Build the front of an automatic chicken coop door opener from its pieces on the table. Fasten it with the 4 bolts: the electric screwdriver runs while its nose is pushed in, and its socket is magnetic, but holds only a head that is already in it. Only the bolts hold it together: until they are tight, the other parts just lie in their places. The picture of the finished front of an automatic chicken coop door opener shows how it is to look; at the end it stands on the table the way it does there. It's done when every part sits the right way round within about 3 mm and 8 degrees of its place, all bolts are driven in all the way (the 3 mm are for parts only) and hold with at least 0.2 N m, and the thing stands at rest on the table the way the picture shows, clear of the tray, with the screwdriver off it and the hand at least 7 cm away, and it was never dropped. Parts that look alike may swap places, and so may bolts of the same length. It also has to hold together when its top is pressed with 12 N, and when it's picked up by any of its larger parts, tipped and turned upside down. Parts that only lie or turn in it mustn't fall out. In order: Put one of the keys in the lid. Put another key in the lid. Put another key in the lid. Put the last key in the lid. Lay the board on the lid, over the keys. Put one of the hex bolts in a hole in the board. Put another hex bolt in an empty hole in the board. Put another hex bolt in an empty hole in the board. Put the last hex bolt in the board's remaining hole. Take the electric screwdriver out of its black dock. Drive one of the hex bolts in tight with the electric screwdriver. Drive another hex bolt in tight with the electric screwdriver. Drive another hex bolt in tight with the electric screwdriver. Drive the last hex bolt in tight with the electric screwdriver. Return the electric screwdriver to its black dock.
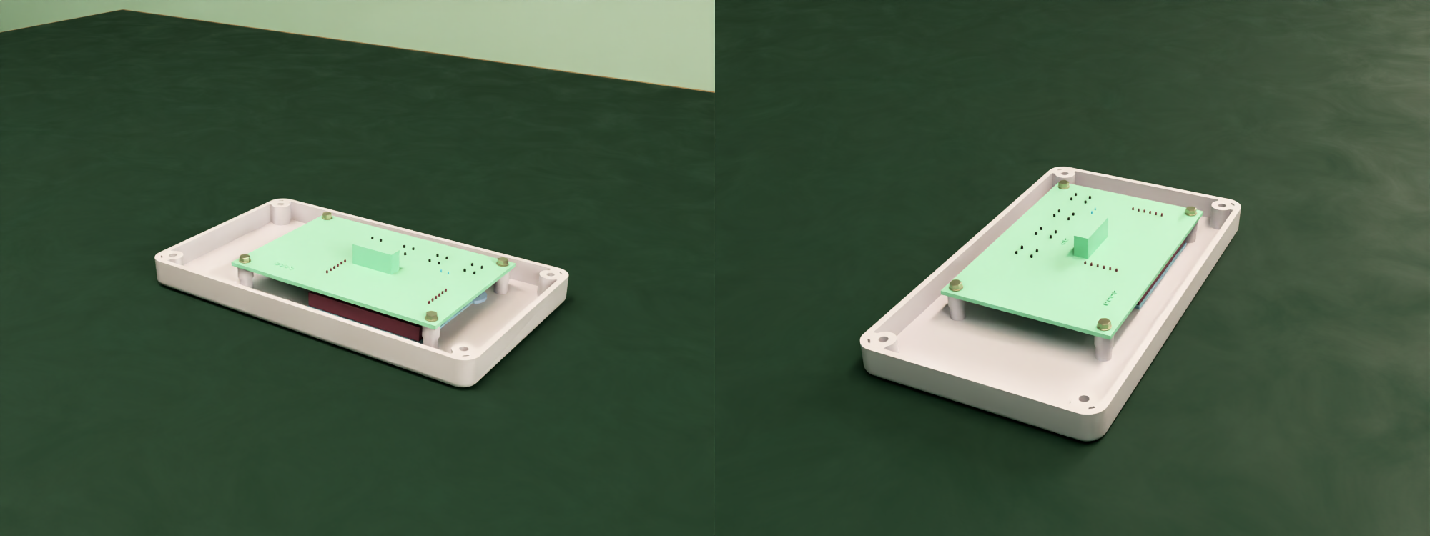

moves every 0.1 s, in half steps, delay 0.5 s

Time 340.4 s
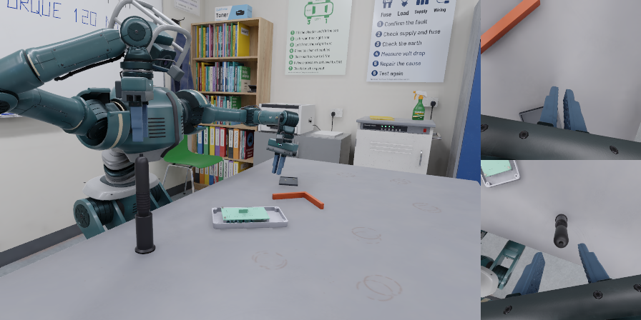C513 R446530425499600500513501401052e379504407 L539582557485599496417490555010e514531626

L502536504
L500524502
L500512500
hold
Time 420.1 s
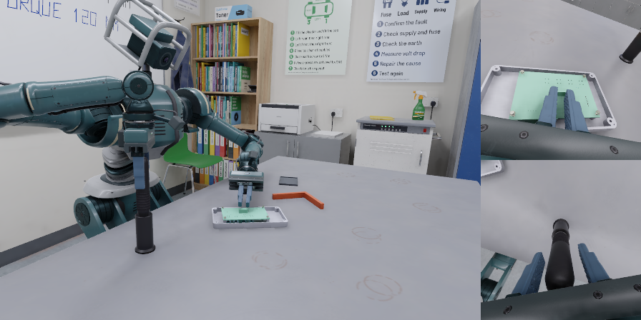C513 R446556425499600501512501401052e374514406 L505585477493544410400501509012e515562601

R500500500500500500460
R500500500500500500460
hold
hold
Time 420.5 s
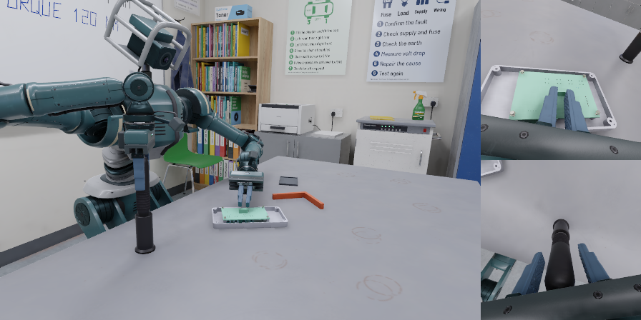C513 R446557425499600501512501401052e374514406 L505585477493544410400501509012e515562601

hold
hold
hold
hold
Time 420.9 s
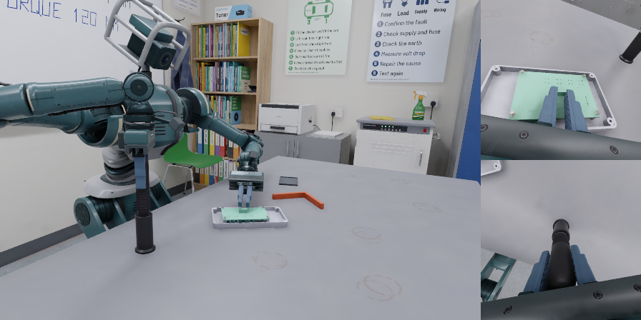C513 R446557425499600501512501401031e374514406 L505585477493544410400501509012e515562601

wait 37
L500506500
L500514500
L500516500
L500514500
L500512500
L500510500
L500510502
hold
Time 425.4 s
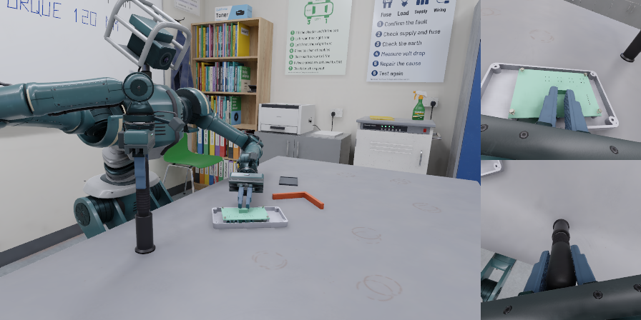C513 R446557425499600501512501401031e374514406 L505587477493544410400500508012e515563601

hold
hold
L500508502
hold
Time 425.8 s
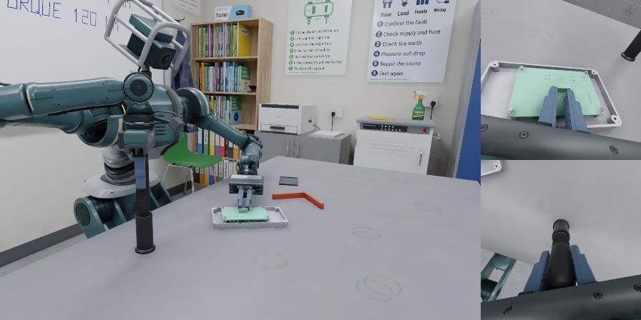C513 R446557425500600501512501401031e374514406 L505588476493543410400501509012e515563601

hold
hold
hold
hold
